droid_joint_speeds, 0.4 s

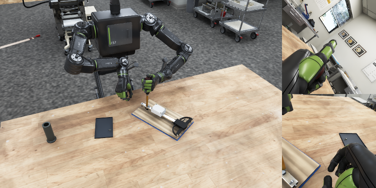R joints 82 23 -112 124 28 -100 160, 434 -57 60, 36 28 -89, 72 -69 8, 1, tips 18 35 107, 18 59 108, 6 43 74, -10 40 66, -22 39 60. L joints 51 40 -71 100 30 14 120, 487 -31 225, -18 -98 13, -98 16 -11, 0, tips 68 -95 79, 22 -41 78, 5 -34 70, -11 -33 68, -29 -47 76. Torso joints 356. Base. Camera 1402 -383 907, -73 30 -62, 37 93 1

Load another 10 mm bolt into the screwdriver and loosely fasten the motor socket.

[0.00, 0.00, 0.00, 0.00, 0.00, 0.00, 0.00, 0.99, 0.000, 0.000, 0.000, 0.000, 0.000, 0.000, 0.000, 0.000, 0.000, 0.000, 0.000, 0.000, 0.000, 0.000, 0.000, -0.01, -0.01, 0.00, -0.02, 0.00, 0.01, -0.01, 1.00, 0.000, 0.000, 0.000, 0.000, 0.000, 0.000, 0.000, 0.000, 0.000, 0.000, -0.001, -0.002, 0.000, 0.000, 0.000, 0.000, 0.000, 0.000, 0.000]
